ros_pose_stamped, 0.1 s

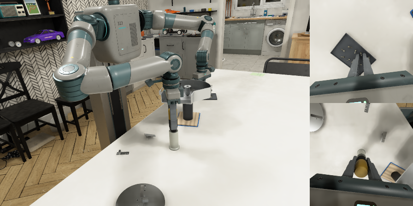R 549 -278 119, 0 0 -100, -61 79 0, 36. L 458 265 15, 0 0 -100, -28 -96 0, 12. Base. Camera 925 -927 563, -52 74 -42, 83 55 -8
right_pose: {position: {x: 0.5486, y: -0.2784, z: 0.1191}, orientation: {x: -0.320, y: 0.947, z: 0.000, w: 0.001}}
right_gripper: {position: 0.0362}
left_pose: {position: {x: 0.4575, y: 0.2650, z: 0.0153}, orientation: {x: 0.990, y: -0.140, z: 0.002, w: 0.000}}
left_gripper: {position: 0.0120}
base: {forward: 0.0000, left: 0.0000, turn_left: 0.000}

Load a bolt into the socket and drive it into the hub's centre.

right_pose: {position: {x: 0.5486, y: -0.2776, z: 0.1190}, orientation: {x: -0.320, y: 0.947, z: 0.002, w: 0.002}}
right_gripper: {position: 0.0002}
left_pose: {position: {x: 0.4574, y: 0.2649, z: 0.0140}, orientation: {x: 0.990, y: -0.140, z: 0.002, w: 0.000}}
